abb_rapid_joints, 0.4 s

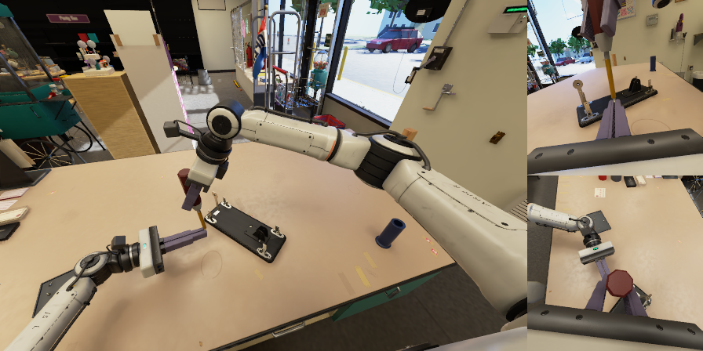R joints 83 15 -76 84 86 -72 -8, 514 91 219, 12 49 -87, 97 -24 0, 30. L joints 17 33 -26 80 -63 57 -90, 508 90 71, 28 -94 -19, -96 -29 0, 2. Torso joints 352. Base. Head -14 40. Camera 153 -21 572, 75 -19 -64, -25 -97 0
T_ROB_R: MoveAbsJ [83.2,14.6,-76.0,84.3,86.3,-71.8,-8.1], vmax, fine, tool0;
T_ROB_R: g_MoveTo 30.5;
T_ROB_L: MoveAbsJ [17.3,32.9,-26.3,79.8,-62.5,57.2,-90.0], vmax, fine, tool0;
T_ROB_L: g_MoveTo 2.1;
Set_torso [352.5];
Set_base [0.0,0.0,0.0];
Set_head [-14.3,39.7];

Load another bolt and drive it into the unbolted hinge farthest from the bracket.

T_ROB_R: MoveAbsJ [83.3,14.6,-76.0,84.3,86.2,-71.8,-8.0], vmax, fine, tool0;
T_ROB_R: g_MoveTo 0.1;
T_ROB_L: MoveAbsJ [17.5,33.5,-26.2,81.2,-62.5,57.0,-88.7], vmax, fine, tool0;
T_ROB_L: g_MoveTo 4.8;
